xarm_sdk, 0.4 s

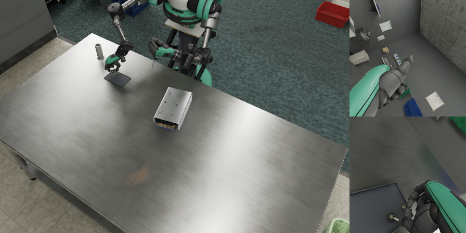R 608 -177 11, 3 -3 -100, 59 -81 4, 0, tips 19 41 105, 19 55 106, 6 45 63, -10 43 56, -22 42 51. L 603 158 413, -23 -87 43, -97 19 -15, 0, tips 67 -94 80, 22 -41 74, 5 -40 74, -11 -37 71, -27 -39 71. Base. Camera 1613 971 1349, -53 -35 -77, -55 83 -1
right.set_servo_cartesian([607.9, -177.2, 11.2, 177.9, -0.3, 36.0])
right.set_gripper_position(0)
right.move_thumb(18.7, 40.7, 104.8)
right.move_index(19.4, 54.7, 106.4)
right.move_middle(6.5, 44.7, 62.8)
right.move_ring(-10.0, 43.2, 55.8)
right.move_little(-21.8, 41.6, 50.8)
left.set_servo_cartesian([603.2, 158.4, 412.6, -18.8, -63.0, 96.0])
left.set_gripper_position(0)
left.move_thumb(67.1, -94.5, 79.8)
left.move_index(21.7, -40.9, 74.4)
left.move_middle(4.8, -39.5, 73.5)
left.move_ring(-11.4, -36.9, 71.2)
left.move_little(-27.3, -38.8, 71.2)
base.move(0.0, 0.0, 0.0)

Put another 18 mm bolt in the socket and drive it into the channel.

right.set_servo_cartesian([603.7, -153.6, 68.5, 186.6, -8.5, 40.2])
right.move_thumb(21.1, 51.8, 99.7)
right.move_index(21.9, 41.0, 96.2)
right.move_middle(6.5, 44.5, 62.6)
right.move_ring(-10.2, 43.5, 55.6)
right.move_little(-21.4, 41.6, 50.8)
left.set_servo_cartesian([602.0, 158.3, 413.7, -19.2, -63.2, 96.3])
left.move_thumb(63.5, -95.9, 79.7)
left.move_index(22.2, -41.9, 71.4)
left.move_middle(4.9, -40.7, 69.5)
left.move_ring(-11.5, -38.3, 66.6)
left.move_little(-27.4, -39.3, 68.8)
